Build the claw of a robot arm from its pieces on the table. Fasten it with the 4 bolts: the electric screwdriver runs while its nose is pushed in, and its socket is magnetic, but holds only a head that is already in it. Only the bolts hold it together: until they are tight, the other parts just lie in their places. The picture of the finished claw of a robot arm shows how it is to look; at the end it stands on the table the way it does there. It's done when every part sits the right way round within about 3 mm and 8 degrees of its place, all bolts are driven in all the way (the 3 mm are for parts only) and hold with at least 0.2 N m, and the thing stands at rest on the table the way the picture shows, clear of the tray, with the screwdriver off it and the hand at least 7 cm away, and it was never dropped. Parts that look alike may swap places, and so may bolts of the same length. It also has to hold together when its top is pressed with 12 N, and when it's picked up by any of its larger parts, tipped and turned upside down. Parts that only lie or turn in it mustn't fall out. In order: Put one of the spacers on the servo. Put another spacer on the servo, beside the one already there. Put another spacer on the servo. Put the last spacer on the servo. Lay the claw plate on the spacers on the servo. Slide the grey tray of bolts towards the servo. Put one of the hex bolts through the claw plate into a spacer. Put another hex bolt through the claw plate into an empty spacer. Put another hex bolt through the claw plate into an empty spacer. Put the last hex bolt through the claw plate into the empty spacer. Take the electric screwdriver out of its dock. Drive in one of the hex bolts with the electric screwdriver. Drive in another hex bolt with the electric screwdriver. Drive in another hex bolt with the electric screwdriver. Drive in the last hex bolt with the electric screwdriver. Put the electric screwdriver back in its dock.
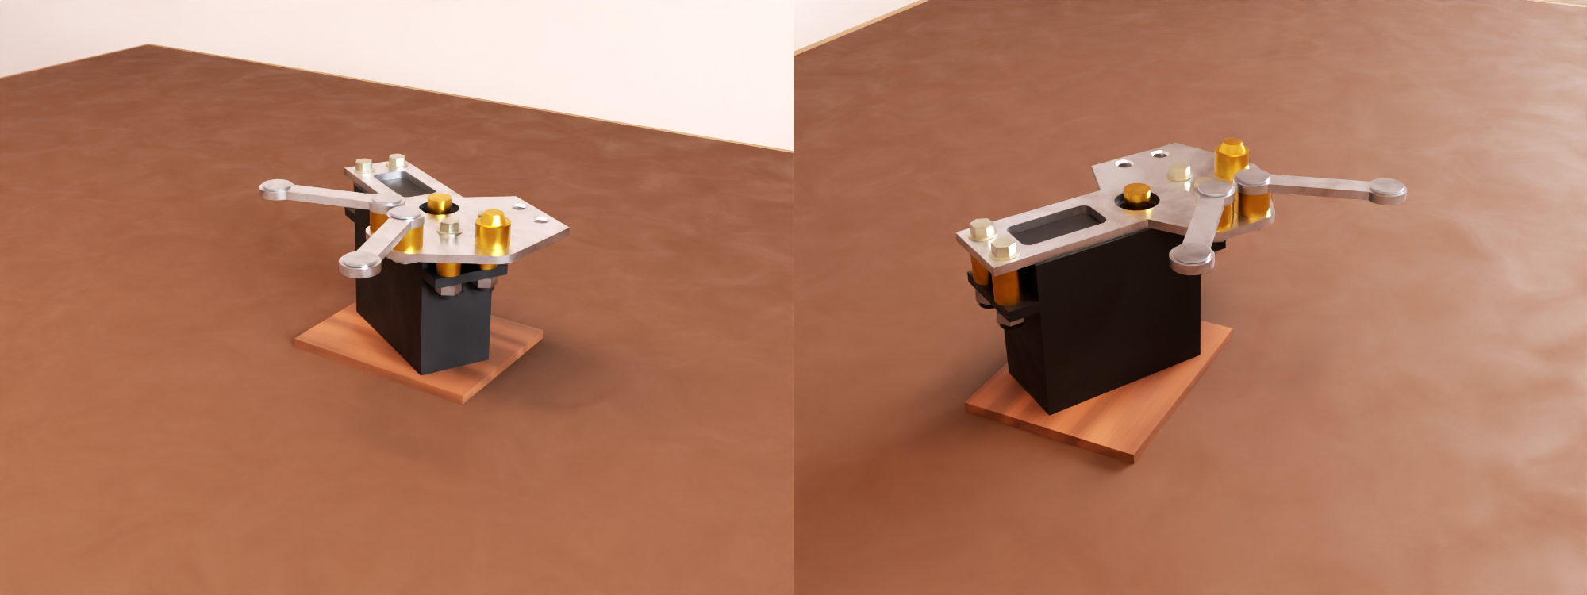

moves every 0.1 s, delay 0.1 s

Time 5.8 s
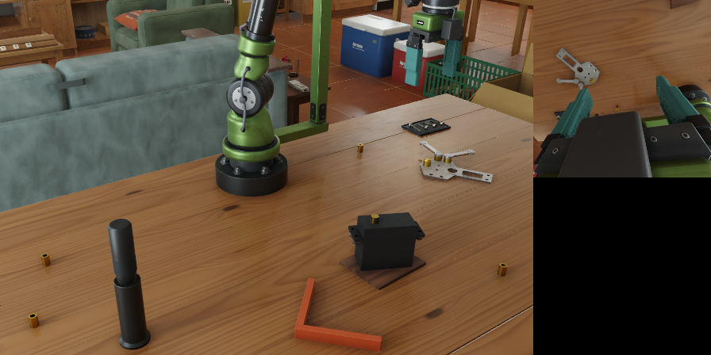C527 R580593537500600500417500444094e505532558

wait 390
R500499500500500500460
R500496501500500500460
R499495504500500500460
R496502514501500500460
R492513523501500501460
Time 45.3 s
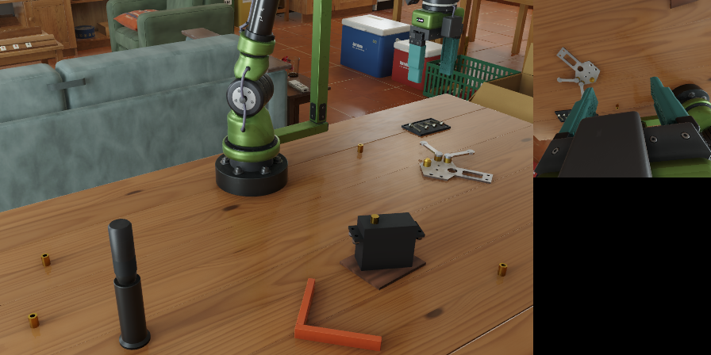C527 R579592540500600501417500445057e504532558

R490523531501500501467
R489529536502500501500
R488532536503500502500
R488533536503500502500
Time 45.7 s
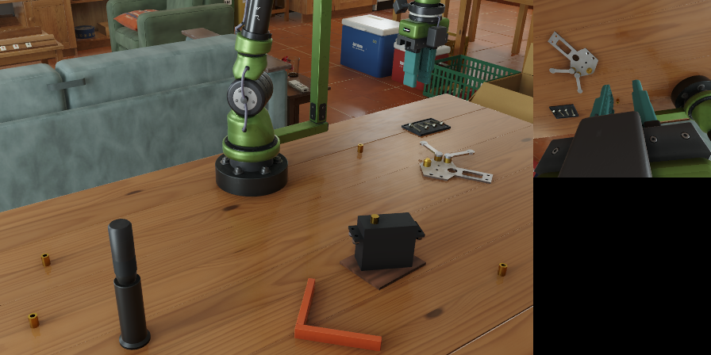C527 R575602553499600503417500444024e500531561

R489534536503500502500
R490534535
R489535535503500501500
R488535534503500502500
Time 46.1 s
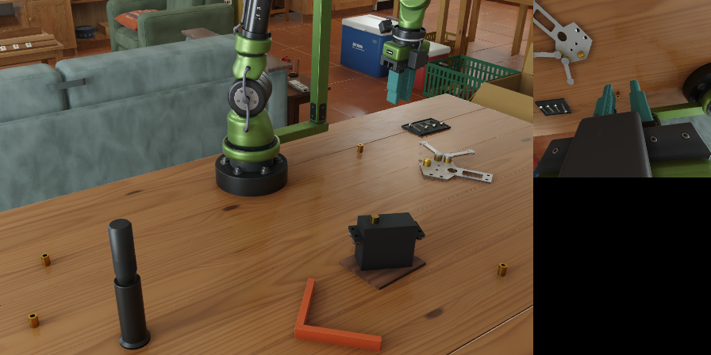C527 R570618569496600506417500444024e501531562

R489533533503500502500
R490532533503500501500
R490532533503500501500
R491532532503500502500
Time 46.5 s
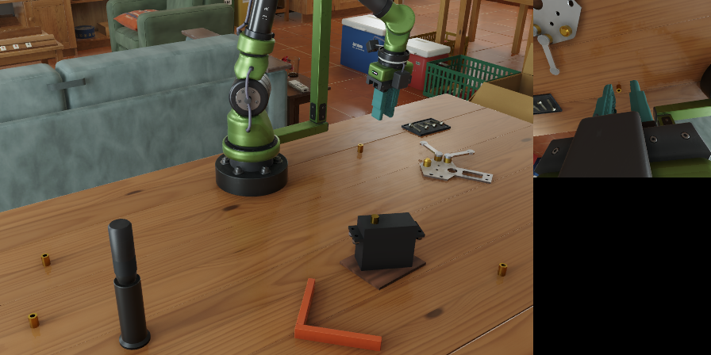C527 R565633583493599510417500445024e507532563

R491531530e523507499
R492530527502500501500
R493528522
R494525518502500500500e523509498
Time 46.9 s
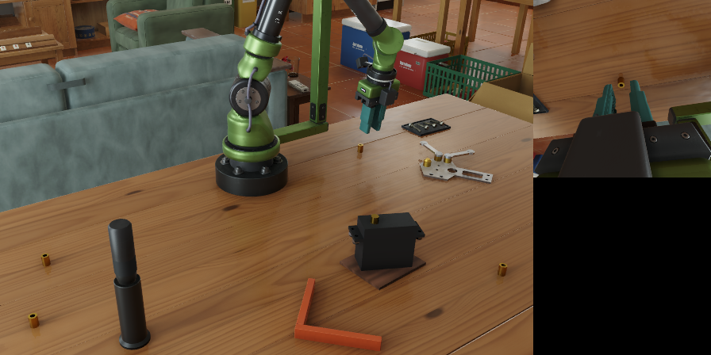C527 R561647596491599513417500445024e518536564

R497518510
R499512503
R500506501
R500502500
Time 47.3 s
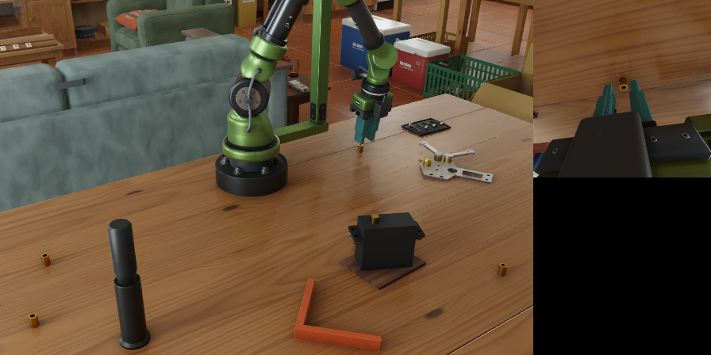C527 R560654600491599515417500445024e523538563

hold
hold
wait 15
R500501500
R500503500
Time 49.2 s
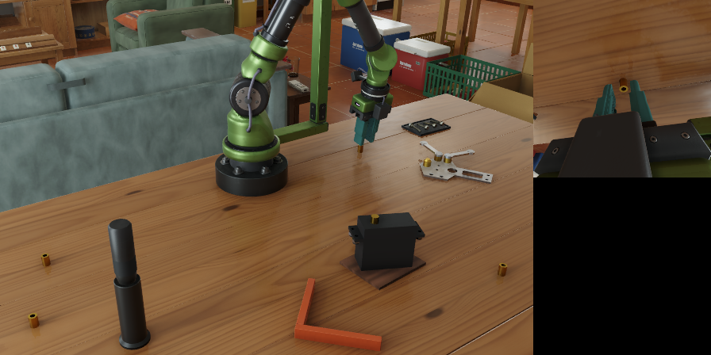C527 R560654600491599515417501445024e524538563

R500505500
R499506500
R499506500499500500500
R500505500
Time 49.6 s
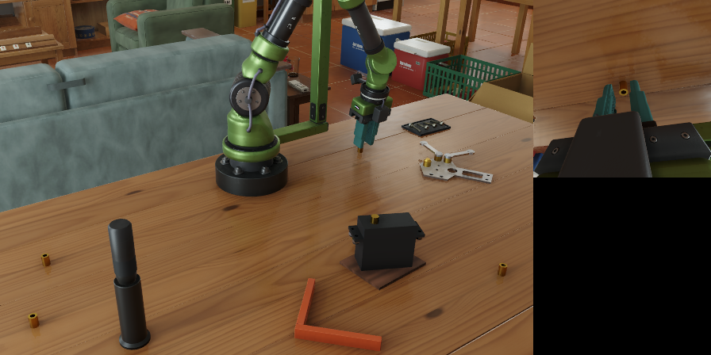C527 R560657600491599514417500445024e525539564

R500505500
R500506499
R500506499
R500505500
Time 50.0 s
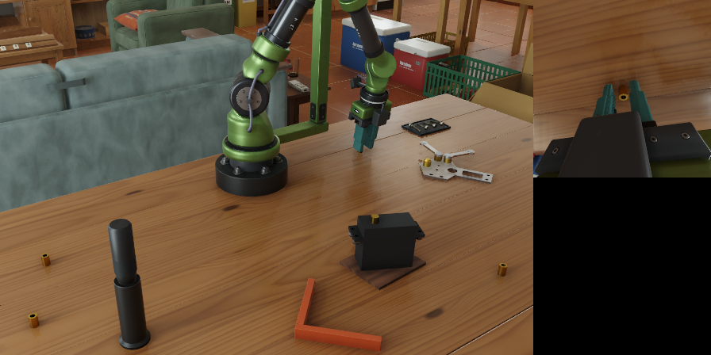C527 R560659600491599514417500445024e527540564

R500505500
R500504500
hold
hold
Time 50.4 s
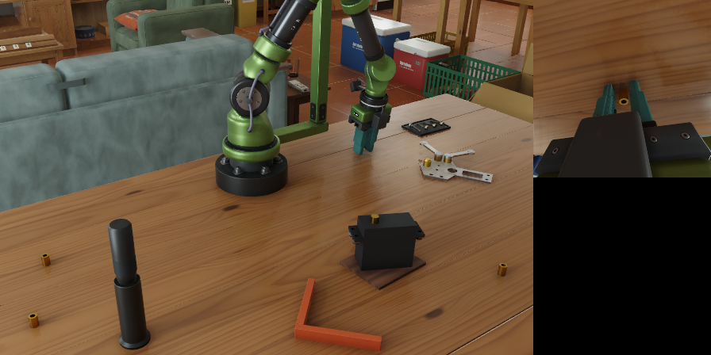C527 R560661600491599514417500445024e529541564

hold
Re499499504
hold
hold
hold
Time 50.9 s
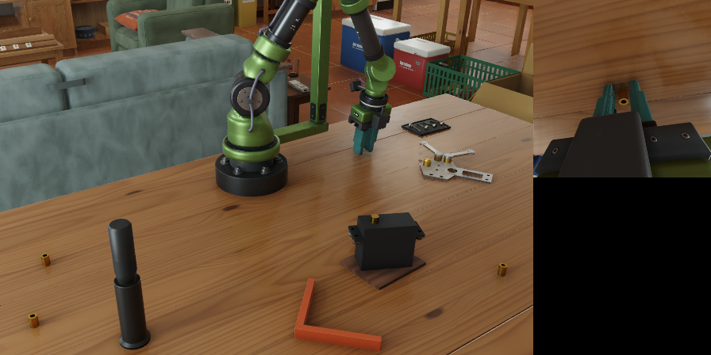C527 R560661600491599514417500445024e528541565

R500500500500500500476
hold
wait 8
R500499500
R500496500
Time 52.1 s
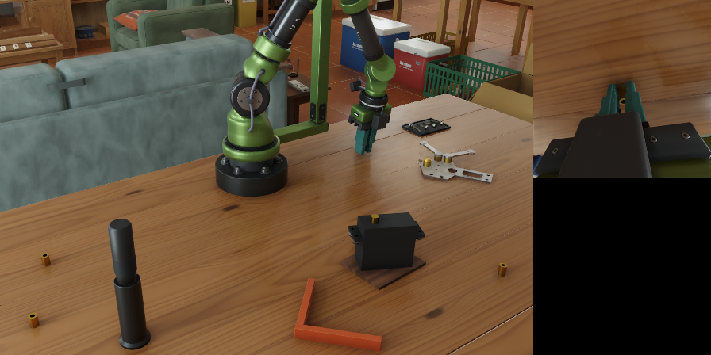C527 R560661600491599514417500445013e528541565

R500491500
R500484496500498500500
R500479489500496501500
R502480476500493501500
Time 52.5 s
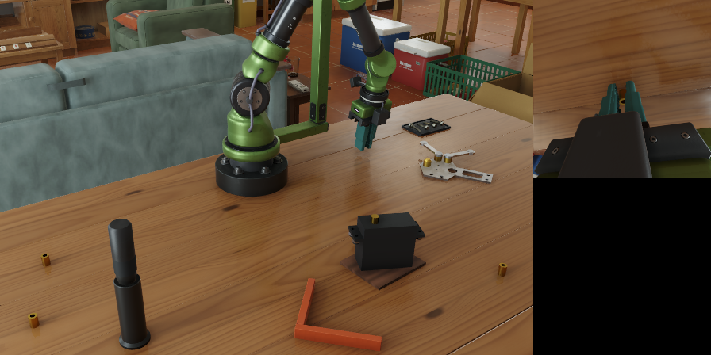C527 R560655598491599514418500443013e523538564

R504484462500490500500
R503487453500487500500
R503489451500486500500
R503491451499486501500
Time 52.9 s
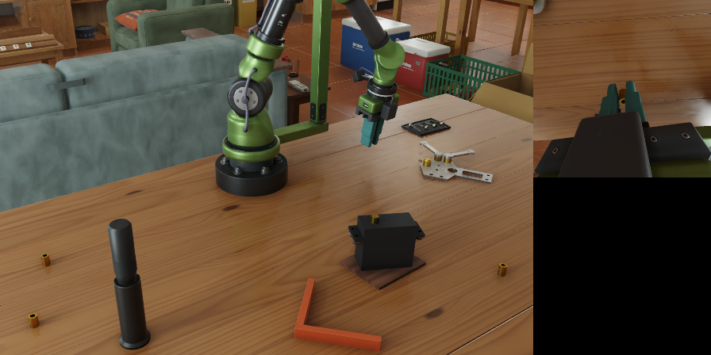C527 R561648578488599512430501428013e516535557

R504492450499485501500
R504492450499484500500
R503492451500484500500
R503492451500484500500
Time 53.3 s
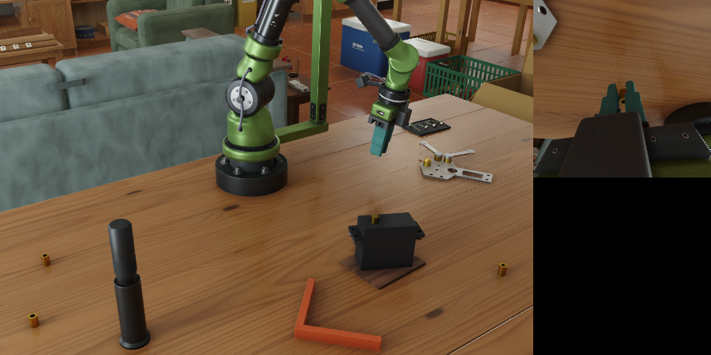C527 R563644559486599509446500416013e514535552

R504492451500483500500
R504492451499483500500
R504491450499484500500
R504491450500484500500
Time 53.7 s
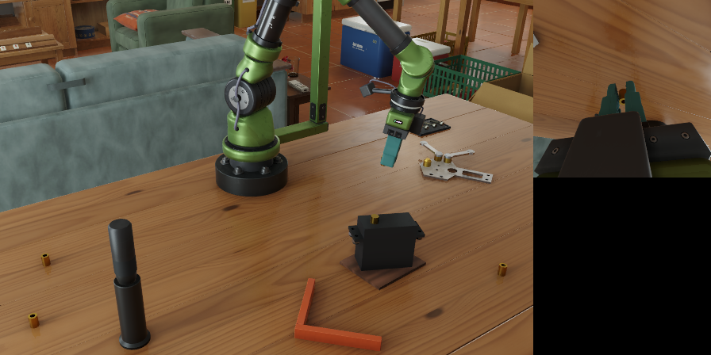C527 R565641537484599505469500405013e514536546

R504491451500484500500
R504492452499484500500e503507481
R504493452499485501500
R504493452500486500500
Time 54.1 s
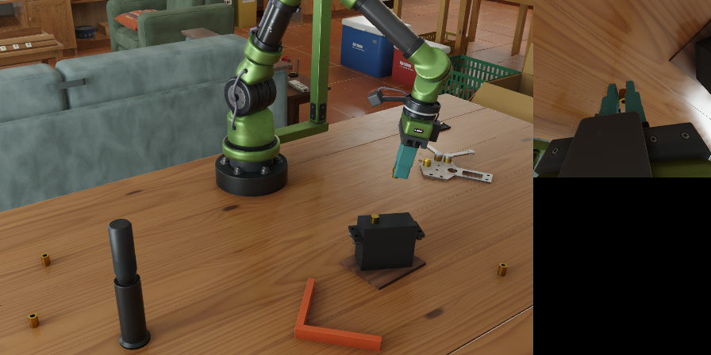C527 R567637515483599501493500400013e516539538

R504494452500486500500
R503495454500487500500
R504496458500489500500
R504500463499491500500
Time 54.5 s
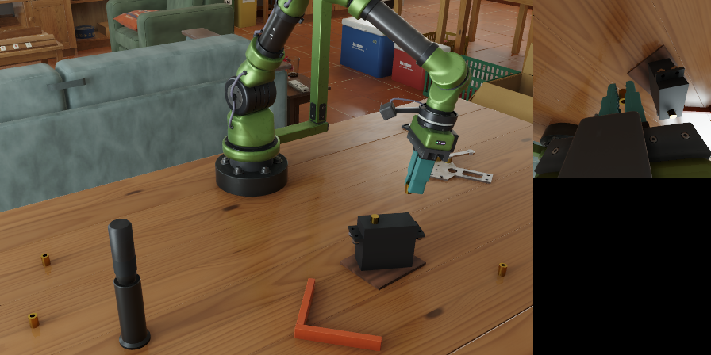C527 R568634495483598498513500401013e519544530

R503504468499492500500
R502507479
R501508490500498500500
R500506497
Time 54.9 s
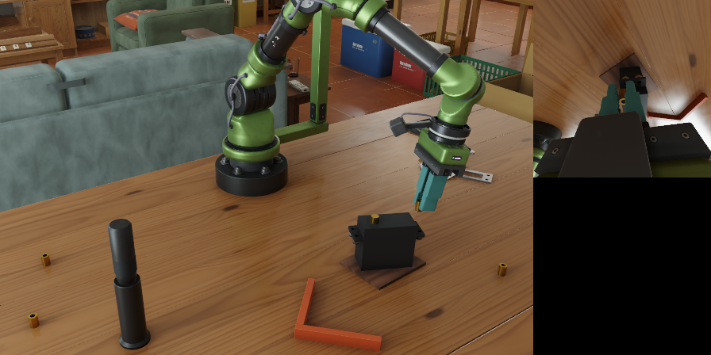C527 R570637483483598496522500403013e521548524

hold
hold
hold
hold
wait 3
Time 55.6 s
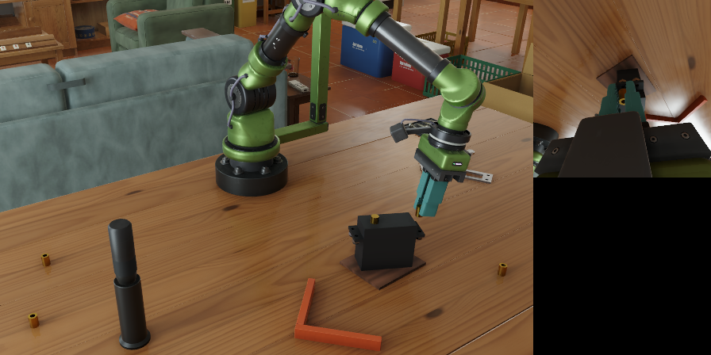C527 R570637483483598496523500403013e521548524

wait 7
R500501500
R500503500500500499500
R499504500
R498505500500501499500
R498505499
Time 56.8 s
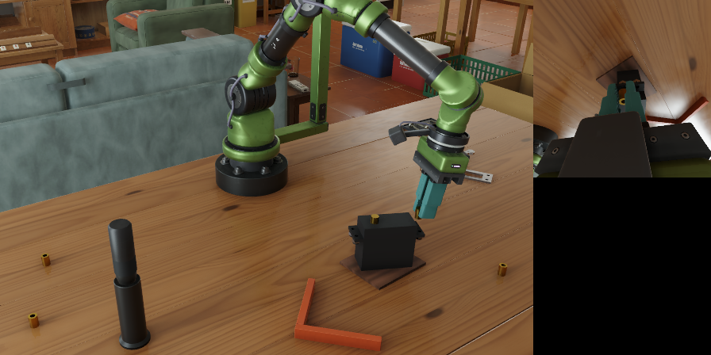C527 R569639483484599496522500402013e521548524

R498505499
R498505500
R498505500500500499500
R499505500
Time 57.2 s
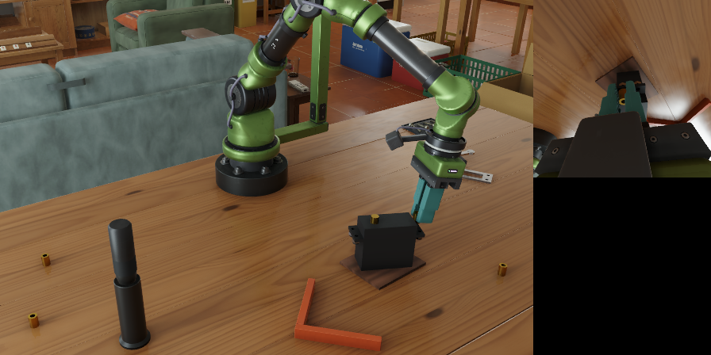C527 R568641482485599496522499402013e521548523

hold
hold
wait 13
R500500499500500501500
R500500499501500502500
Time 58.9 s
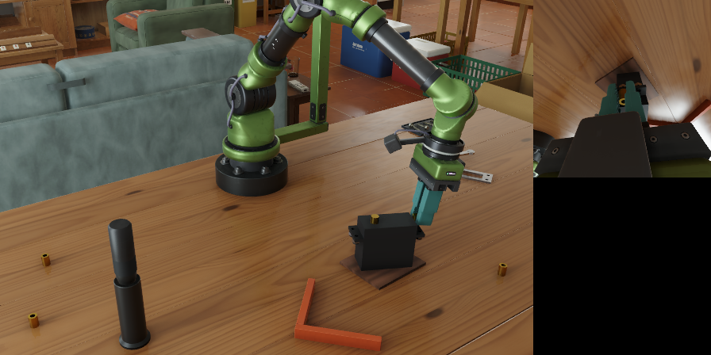C527 R568642482485599496522500402013e521549523

hold
R500500500501500501500
hold
hold
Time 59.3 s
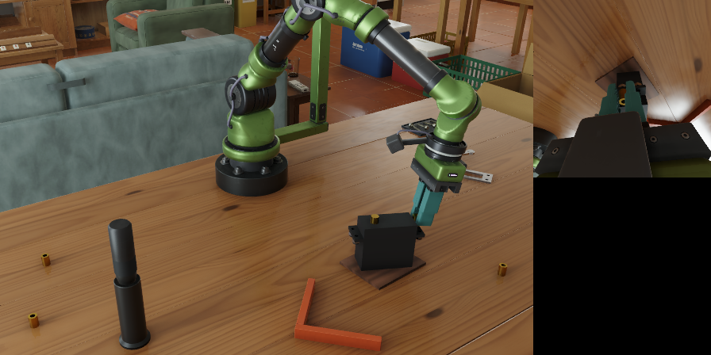C527 R568642482483598498522501402013e522549523

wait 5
R499500500500500499500
R499500501499499498500
hold
hold
